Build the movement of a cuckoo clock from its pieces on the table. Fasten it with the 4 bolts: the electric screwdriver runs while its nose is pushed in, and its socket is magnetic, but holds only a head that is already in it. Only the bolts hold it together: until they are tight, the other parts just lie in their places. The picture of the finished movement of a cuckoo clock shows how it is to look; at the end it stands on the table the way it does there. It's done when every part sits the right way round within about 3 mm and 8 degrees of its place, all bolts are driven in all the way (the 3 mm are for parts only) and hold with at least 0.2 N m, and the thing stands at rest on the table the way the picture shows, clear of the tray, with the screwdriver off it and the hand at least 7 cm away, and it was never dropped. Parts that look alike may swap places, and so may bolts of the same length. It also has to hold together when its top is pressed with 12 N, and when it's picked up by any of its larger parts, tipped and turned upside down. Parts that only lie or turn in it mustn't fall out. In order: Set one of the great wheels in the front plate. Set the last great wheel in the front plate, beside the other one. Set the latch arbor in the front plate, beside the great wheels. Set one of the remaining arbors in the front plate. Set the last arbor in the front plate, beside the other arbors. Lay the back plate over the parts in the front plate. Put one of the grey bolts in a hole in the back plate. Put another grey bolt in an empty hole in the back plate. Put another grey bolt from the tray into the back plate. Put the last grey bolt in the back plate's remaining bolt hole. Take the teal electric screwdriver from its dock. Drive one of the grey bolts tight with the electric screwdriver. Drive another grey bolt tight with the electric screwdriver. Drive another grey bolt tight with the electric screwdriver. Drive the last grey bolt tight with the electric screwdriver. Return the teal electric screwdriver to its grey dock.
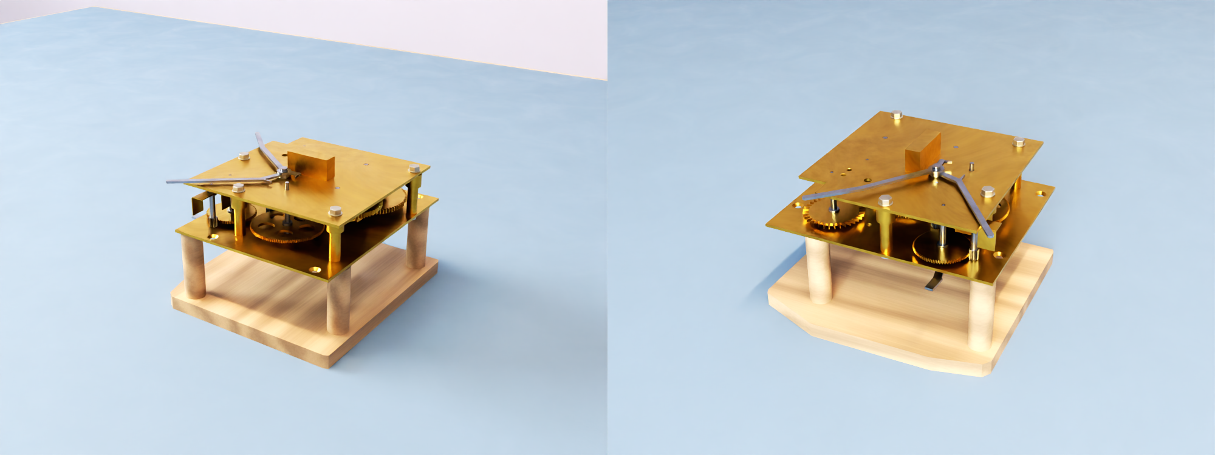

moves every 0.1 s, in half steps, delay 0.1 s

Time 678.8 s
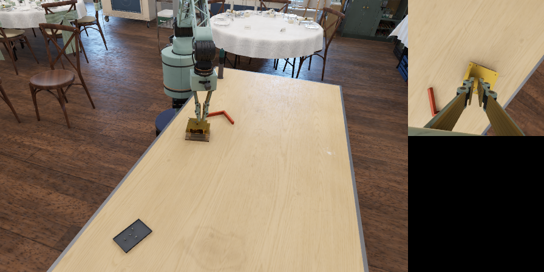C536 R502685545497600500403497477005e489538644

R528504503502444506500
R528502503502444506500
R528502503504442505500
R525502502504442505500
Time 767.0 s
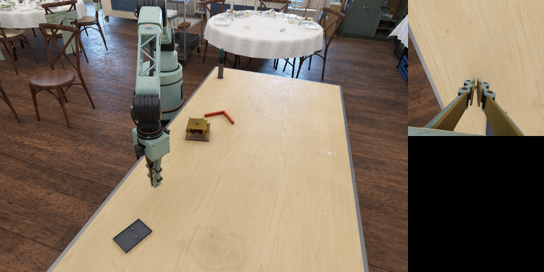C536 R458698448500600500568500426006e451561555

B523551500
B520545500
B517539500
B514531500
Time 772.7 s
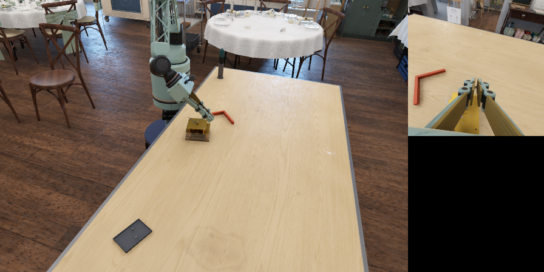C536 R511680535569572489484500401006e452521611

R500502500
hold
hold
hold
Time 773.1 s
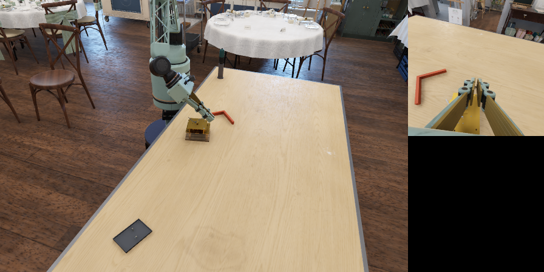C536 R511681535569572490484501401006e452521611

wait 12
R493490501499500498500
R482474500498500494500
R457466502498500488500
R432474502499500480500
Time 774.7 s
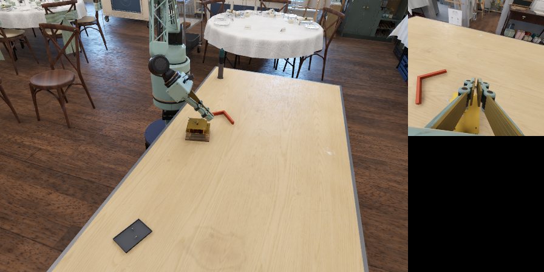C536 R508677535571570489484500401006e448519613

R415490501497500471500
R408508499496498467500
R418528498496498467500
R442552499497498471500
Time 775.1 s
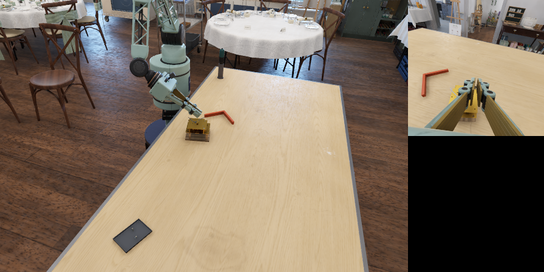C536 R490675536582555487484500401006e428529606

R466562500498500478500
R482556500500500487500
R492536499
R497518500
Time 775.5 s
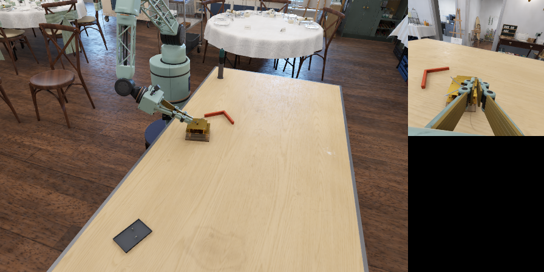C536 R484687536589543487485501401006e419544596

hold
hold
hold
hold
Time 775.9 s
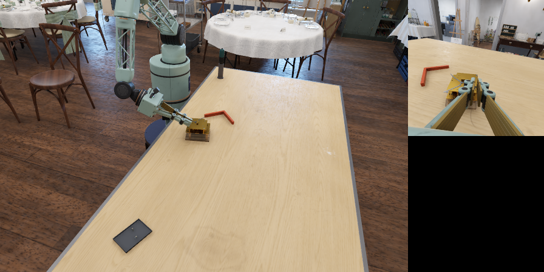C536 R483688536589544487484501401006e420543596

hold
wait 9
R500502500
R502508499
R500512497499502498500
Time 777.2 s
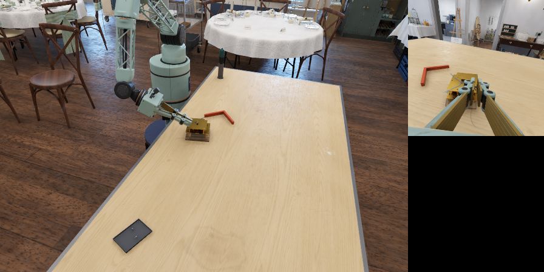C536 R483689536589544487485501401006e420544596

R500512497
hold
R499504498
hold
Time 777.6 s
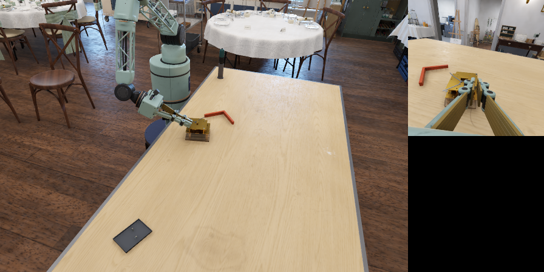C536 R484690535589542486484501401006e419545595

hold
hold
hold
hold
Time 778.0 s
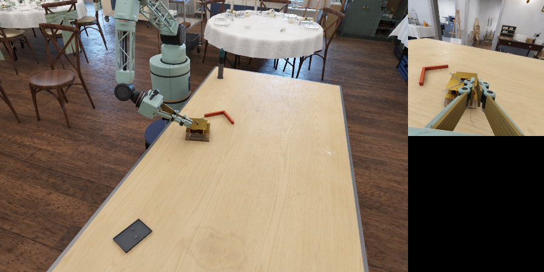C536 R484690535589542486484501401006e419545595

R502504499
R506506498
R509506498
hold
